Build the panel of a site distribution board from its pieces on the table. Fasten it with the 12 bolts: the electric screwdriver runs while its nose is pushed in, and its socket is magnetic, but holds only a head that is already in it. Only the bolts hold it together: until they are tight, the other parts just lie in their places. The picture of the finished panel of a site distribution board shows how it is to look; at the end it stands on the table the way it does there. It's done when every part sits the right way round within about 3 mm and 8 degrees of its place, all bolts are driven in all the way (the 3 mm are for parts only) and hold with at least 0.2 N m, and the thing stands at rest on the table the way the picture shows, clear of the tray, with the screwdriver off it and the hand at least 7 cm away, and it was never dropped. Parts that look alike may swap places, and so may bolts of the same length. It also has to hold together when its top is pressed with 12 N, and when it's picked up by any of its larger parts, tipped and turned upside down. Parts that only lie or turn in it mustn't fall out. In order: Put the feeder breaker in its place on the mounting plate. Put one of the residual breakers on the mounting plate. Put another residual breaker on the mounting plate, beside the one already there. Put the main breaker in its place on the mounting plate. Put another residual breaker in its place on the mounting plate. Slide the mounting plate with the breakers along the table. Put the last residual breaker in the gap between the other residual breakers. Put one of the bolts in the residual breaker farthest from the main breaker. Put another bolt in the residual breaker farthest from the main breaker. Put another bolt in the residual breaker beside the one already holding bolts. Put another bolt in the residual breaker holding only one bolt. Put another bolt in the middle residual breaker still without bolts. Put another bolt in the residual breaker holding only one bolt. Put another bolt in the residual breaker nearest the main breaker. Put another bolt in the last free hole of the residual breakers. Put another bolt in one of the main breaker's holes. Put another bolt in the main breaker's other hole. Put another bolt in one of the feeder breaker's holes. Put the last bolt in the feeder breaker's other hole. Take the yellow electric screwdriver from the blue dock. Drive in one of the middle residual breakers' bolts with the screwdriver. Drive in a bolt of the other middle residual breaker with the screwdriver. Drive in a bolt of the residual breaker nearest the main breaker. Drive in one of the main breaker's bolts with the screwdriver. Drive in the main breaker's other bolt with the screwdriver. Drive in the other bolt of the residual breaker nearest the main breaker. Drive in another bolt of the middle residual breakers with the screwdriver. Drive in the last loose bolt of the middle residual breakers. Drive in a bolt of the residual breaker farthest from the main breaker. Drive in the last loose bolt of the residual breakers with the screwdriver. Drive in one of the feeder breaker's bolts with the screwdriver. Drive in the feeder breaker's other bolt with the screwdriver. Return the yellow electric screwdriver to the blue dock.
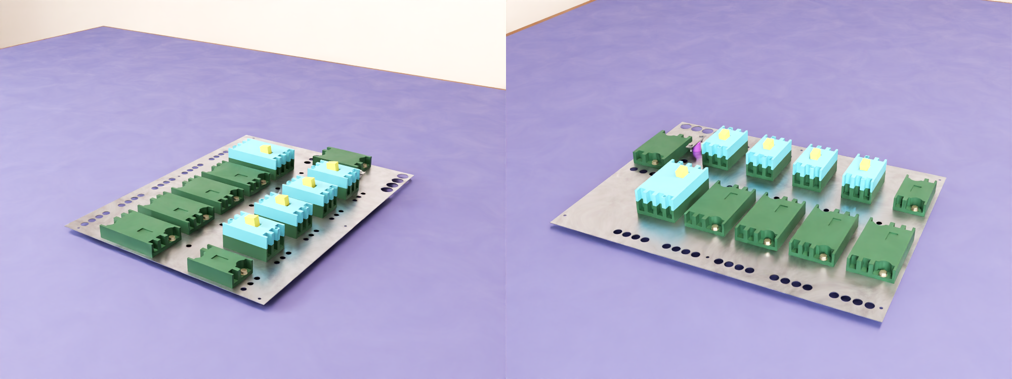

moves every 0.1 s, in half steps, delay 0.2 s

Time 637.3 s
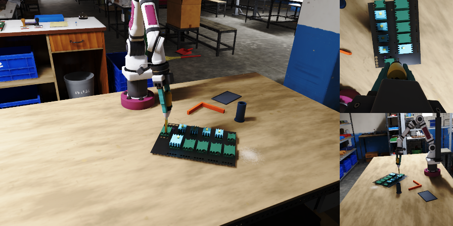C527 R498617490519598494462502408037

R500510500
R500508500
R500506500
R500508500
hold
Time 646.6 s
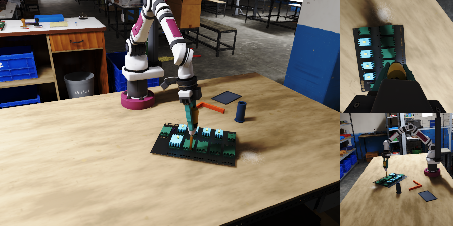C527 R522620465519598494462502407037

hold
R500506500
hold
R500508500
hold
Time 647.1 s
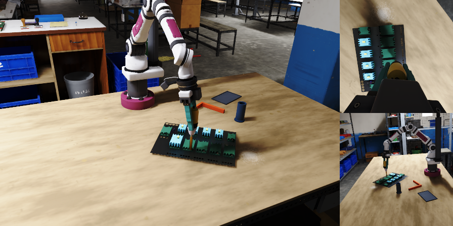C527 R522620465519598494462502407037

hold
hold
hold
hold
R500508500
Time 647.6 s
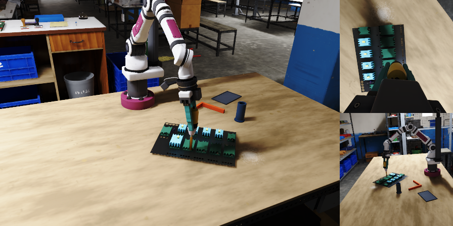C527 R522621465519598494462502407037

hold
hold
hold
hold
hold
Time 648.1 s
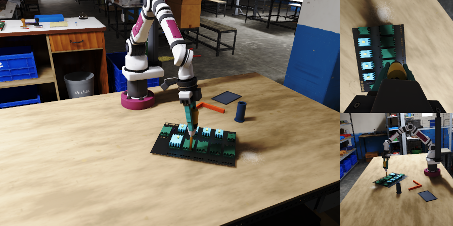C527 R522621465519598494462502407037

hold
hold
R500508500
hold
hold
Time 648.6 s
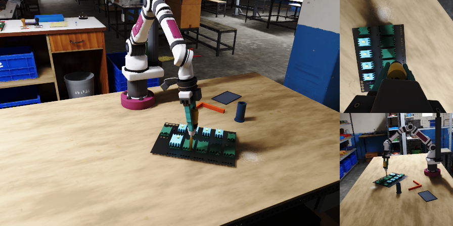C527 R522621465519598494462502407037

hold
hold
hold
hold
hold
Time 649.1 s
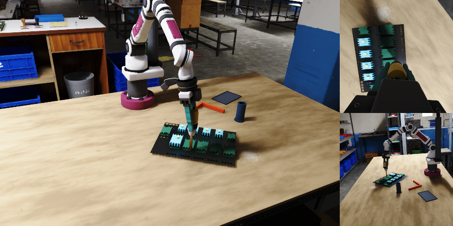C527 R522621465519598494462502407037

hold
R500506500500502500500
hold
hold
hold
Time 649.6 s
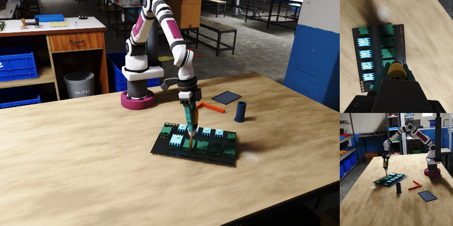C527 R522621465519598494462502408037

hold
R500496500500496500500
R501454502500482500500
R501424502500474500500
R508442499
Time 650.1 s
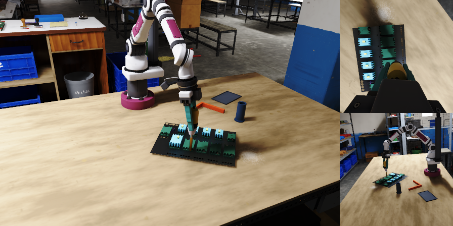C527 R522618466519598495467502406037

R520482495500500500500
R537504492500510500500
R549508488499516498500
R547510488499514498500
R535512492499512498500
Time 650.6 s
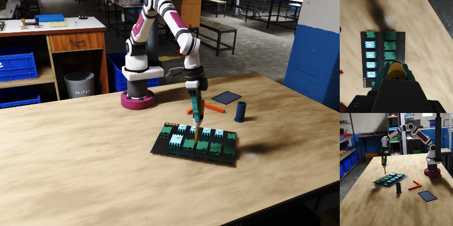C527 R529612464519598496467502406037

R520510495
R508504497
R502500499
hold
hold
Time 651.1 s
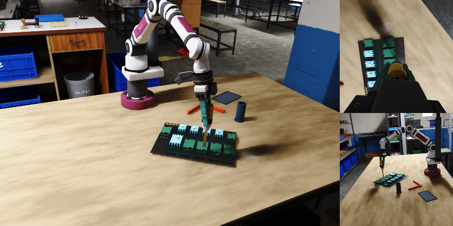C527 R535614463519598494462502408037

hold
hold
hold
hold
hold
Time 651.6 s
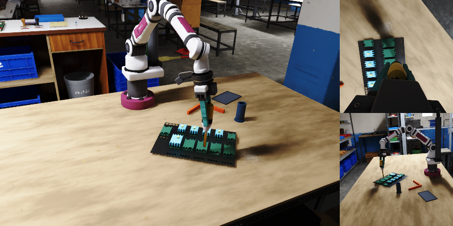C527 R534614463519598494462502408037

hold
hold
hold
R500500500
R497504499
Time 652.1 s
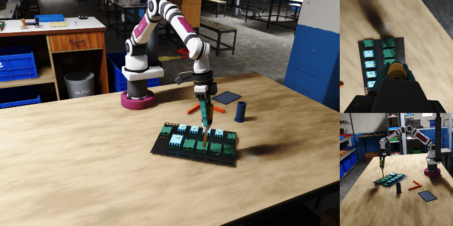C527 R534614463519598494462502408037

R497508499
R499510498
R500510500
R500508500
R500508500
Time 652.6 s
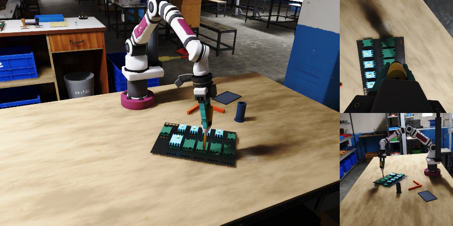C527 R534617463519598494462502408037

R500508500
R500508500
R500508500
R500506500
R500508500
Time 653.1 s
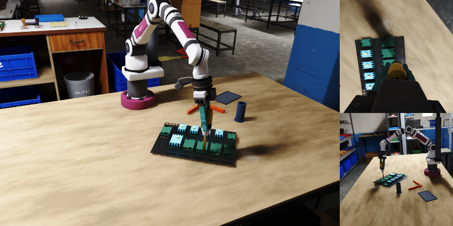C527 R534619463520598494462502408037

hold
R500508500
hold
R503508501
hold
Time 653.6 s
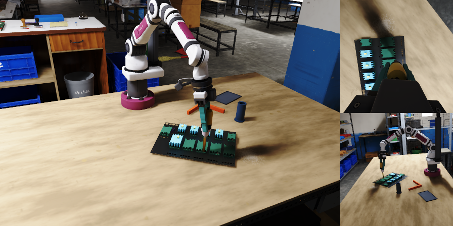C527 R534620463519598494462502408037

R501508502
R500508500
R500508500
hold
hold
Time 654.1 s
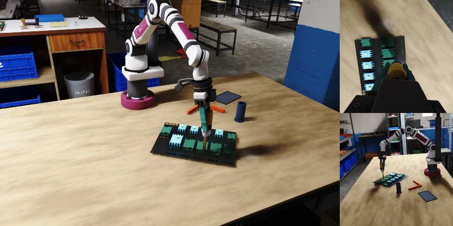C527 R534620463520598494462502408037

hold
hold
hold
R500508500
hold
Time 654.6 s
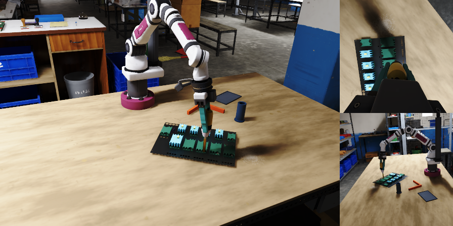C527 R534620463519598494462502408037

hold
hold
hold
hold
R500508500
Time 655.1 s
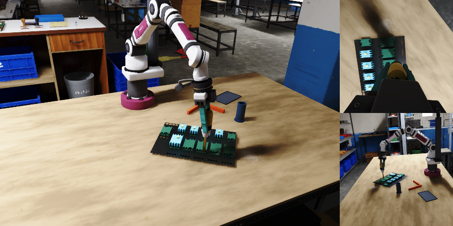C527 R534621463519598494462502408037

hold
hold
hold
hold
hold
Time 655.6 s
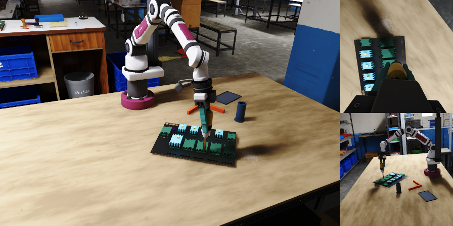C527 R534621463519598494462502408037

hold
R500508500
hold
hold
hold
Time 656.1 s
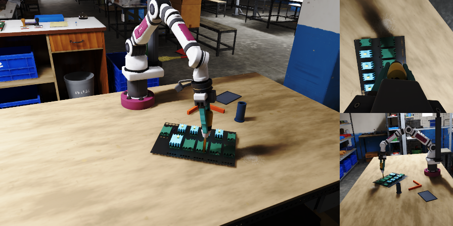C527 R534621463519598494462502408037

hold
R500508500
hold
hold
hold
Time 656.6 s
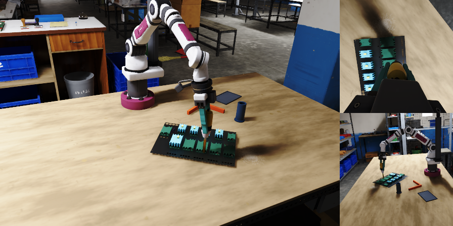C527 R534621463519598495462502408037

hold
hold
hold
hold
hold
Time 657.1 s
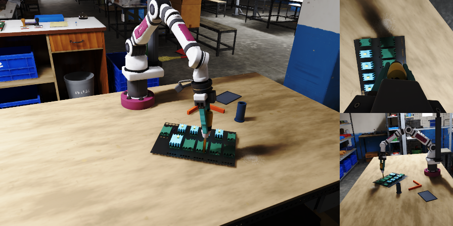C527 R534621463519598495462502408037

hold
hold
hold
hold
hold
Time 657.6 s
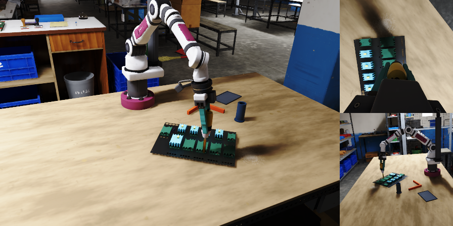C527 R534621463519598495462502408037

hold
hold
hold
hold
hold
